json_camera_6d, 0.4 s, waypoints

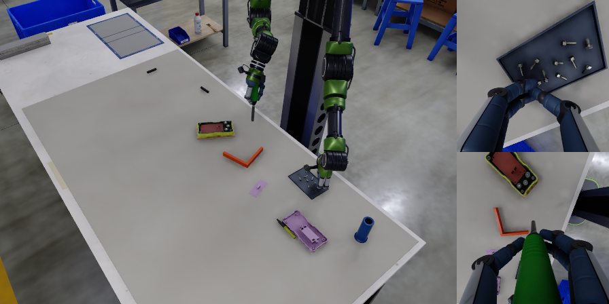R 106 -225 1583, 0 69 72, 58 -59 56, 21, tips 0 -19 145, 12 19 146, -12 20 146. L 378 134 1540, 1 69 73, -2 -73 69, 0, tips 0 1 142, 12 -1 144, -12 0 144. Base. Camera 1995, 0 -69 -73
{"right": {"position": [0.106, -0.225, 1.583], "rotation": [-0.812, -0.422, 0.403, 0.583, -0.586, 0.563], "gripper": 0.021, "thumb": [0.000, -0.019, 0.145], "index": [0.012, 0.019, 0.146], "middle": [-0.012, 0.020, 0.146]}, "left": {"position": [0.378, 0.134, 1.540], "rotation": [-1.000, 0.016, -0.006, -0.016, -0.726, 0.688], "gripper": 0.000, "thumb": [0.000, 0.001, 0.142], "index": [0.012, -0.001, 0.144], "middle": [-0.012, 0.000, 0.144]}, "base": [0.000, 0.000, 0.000]}

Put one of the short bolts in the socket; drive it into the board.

{"right": {"position": [0.107, -0.226, 1.582], "rotation": [-0.812, -0.420, 0.405, 0.583, -0.589, 0.559], "gripper": 0.006, "thumb": [0.000, -0.007, 0.141], "index": [0.012, 0.010, 0.143], "middle": [-0.012, 0.008, 0.143]}, "left": {"position": [0.378, 0.131, 1.537], "rotation": [-1.000, 0.022, -0.008, -0.022, -0.727, 0.686], "gripper": 0.000, "thumb": [0.000, -0.020, 0.128], "index": [0.012, 0.017, 0.133], "middle": [-0.012, 0.017, 0.134]}, "base": [0.000, 0.000, 0.000]}
